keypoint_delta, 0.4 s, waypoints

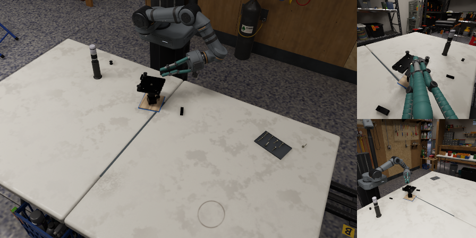R -39 923 1250, -93 18 -32, -36 -66 66, 19. Base. Camera 1098, 3 71 71, 100 -4 0

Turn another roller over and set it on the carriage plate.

R511528502487455514503486496 B500501500
